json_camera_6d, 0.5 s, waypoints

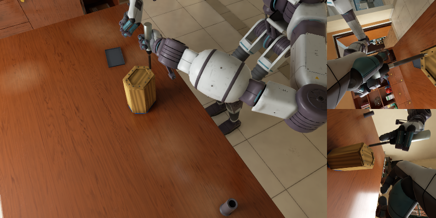R -192 -349 1078, -68 55 48, 22 78 -58, 1, tips 24 43 133, 27 74 135, 9 54 92. L -122 -262 962, -89 -2 45, -31 77 -56, 0, tips 85 -117 98, 31 -42 85, 7 -42 71. Base. Camera 1008, 1 -55 -83
{"right": {"position": [-0.192, -0.349, 1.078], "rotation": [0.700, 0.291, 0.652, 0.219, 0.781, -0.584], "gripper": 0.001, "thumb": [0.024, 0.043, 0.133], "index": [0.027, 0.074, 0.135], "middle": [0.009, 0.054, 0.092]}, "left": {"position": [-0.122, -0.262, 0.962], "rotation": [0.337, 0.638, 0.693, -0.307, 0.770, -0.559], "gripper": 0.000, "thumb": [0.085, -0.117, 0.098], "index": [0.031, -0.042, 0.085], "middle": [0.007, -0.042, 0.071]}, "base": [0.000, 0.000, 0.000]}

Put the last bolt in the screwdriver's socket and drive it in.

{"right": {"position": [-0.195, -0.349, 1.073], "rotation": [0.743, 0.216, 0.634, 0.219, 0.816, -0.535], "gripper": 0.001, "thumb": [0.024, 0.043, 0.133], "index": [0.027, 0.074, 0.135], "middle": [0.008, 0.054, 0.092]}, "left": {"position": [-0.121, -0.257, 0.967], "rotation": [0.345, 0.636, 0.691, -0.307, 0.772, -0.557], "gripper": 0.000, "thumb": [0.083, -0.118, 0.098], "index": [0.032, -0.043, 0.080], "middle": [0.007, -0.045, 0.070]}, "base": [0.000, 0.000, 0.000]}
